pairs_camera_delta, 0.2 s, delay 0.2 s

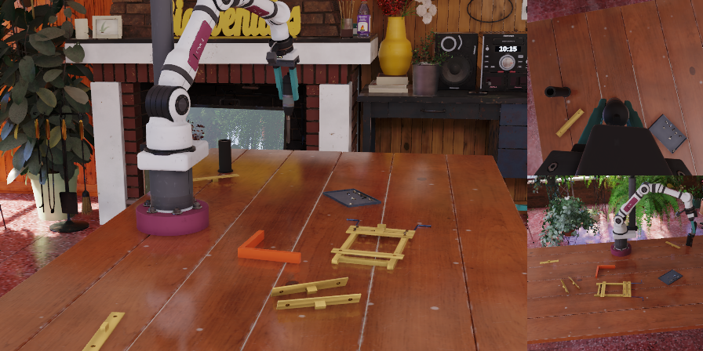R 73 -231 2150, 15 85 50, 88 11 -45, 33. Camera 514, -1 -97 -23

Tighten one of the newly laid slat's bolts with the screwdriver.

position x=+58 y=+21 z=-55 rotation rx=-0.5 ry=+9.1 rz=+2.2 grip=-32
